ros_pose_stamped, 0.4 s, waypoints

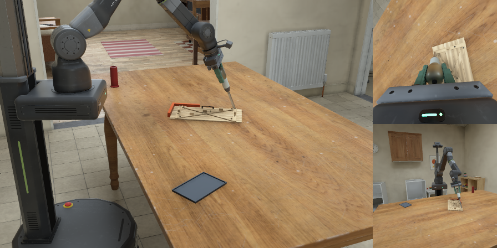R 667 164 926, 40 12 -91, -30 -92 -25, 34. Base. Camera 451 -1508 1420, 3 92 -39, 100 -3 0
pose: {position: {x: 0.6673, y: 0.1638, z: 0.9264}, orientation: {x: -0.961, y: 0.175, z: -0.190, w: 0.097}}
gripper: {position: 0.0342}
base: {forward: 0.0000, left: 0.0000, turn_left: 0.000}

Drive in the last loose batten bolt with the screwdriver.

pose: {position: {x: 0.6777, y: 0.1472, z: 0.9450}, orientation: {x: -0.969, y: 0.176, z: -0.157, w: 0.077}}
gripper: {position: 0.0014}
base: {forward: -0.0001, left: -0.0001, turn_left: 0.000}
